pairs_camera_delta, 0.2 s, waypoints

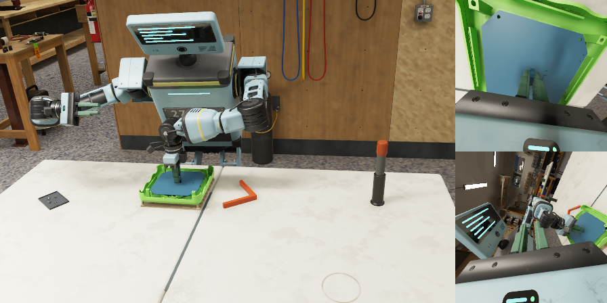R -457 -148 1565, 99 0 -16, -1 100 -8, 16. L -191 104 1713, 7 89 44, 21 -45 87, 8. Base. Camera 868, -7 -90 -42

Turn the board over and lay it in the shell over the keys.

R: position x=+1 y=+0 z=+0 rotation rx=+0.0 ry=-0.2 rz=+0.3 | L: position x=+0 y=+1 z=-1 rotation rx=+0.1 ry=+0.0 rz=-0.1 grip=-7 | base forward=+0 left=+0 turn_left=+0.0
